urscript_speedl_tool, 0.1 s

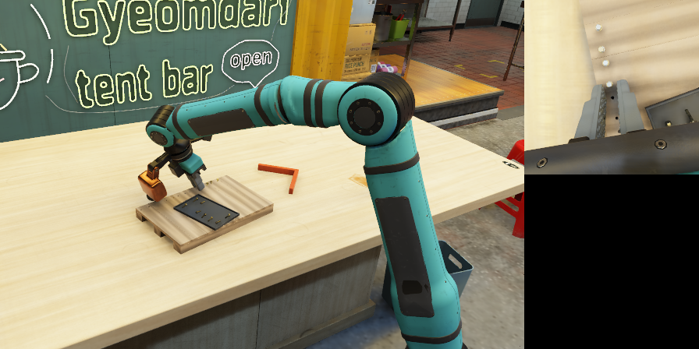R -137 680 1192, 32 90 30, 69 0 -72, 14. Base. Camera 725, 3 47 88, 100 -7 0

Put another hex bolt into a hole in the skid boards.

speedl(in_tool([0.013, 0.021, -0.064, -0.02, -0.18, -0.01]), a=5)
rq_move(223)
set_base([0.000, 0.000, 0.00])
